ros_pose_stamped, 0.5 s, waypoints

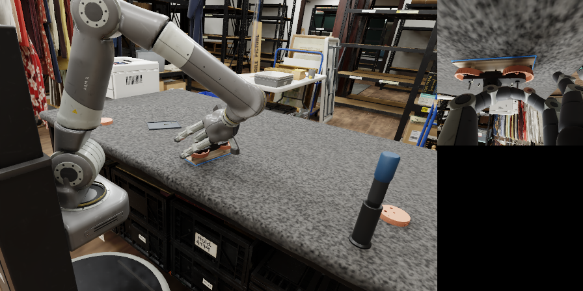R 430 -151 70, 24 67 -70, -94 34 0, 0, tips 0 -11 158, 30 94 176, 0 8 160, -30 94 176. Base. Camera -236 -680 427, 75 53 -40, 60 -80 7
pose: {position: {x: 0.4299, y: -0.1512, z: 0.0700}, orientation: {x: -0.530, y: 0.755, z: 0.223, w: 0.315}}
gripper: {position: 0.0000}
thumb: {thumb_x: 0.0000, thumb_y: -0.0107, thumb_z: 0.1578}
index: {index_x: 0.0303, index_y: 0.0940, index_z: 0.1759}
middle: {middle_x: 0.0000, middle_y: 0.0080, middle_z: 0.1599}
ring: {ring_x: -0.0303, ring_y: 0.0945, ring_z: 0.1760}
base: {forward: 0.0000, left: 0.0000, turn_left: 0.000}

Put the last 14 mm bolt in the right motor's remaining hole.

pose: {position: {x: 0.4299, y: -0.1512, z: 0.0580}, orientation: {x: -0.532, y: 0.755, z: 0.222, w: 0.313}}
thumb: {thumb_x: 0.0000, thumb_y: -0.0019, thumb_z: 0.1526}
index: {index_x: 0.0303, index_y: 0.0948, index_z: 0.1759}
middle: {middle_x: 0.0000, middle_y: -0.0068, middle_z: 0.1508}
ring: {ring_x: -0.0303, ring_y: 0.0952, ring_z: 0.1759}
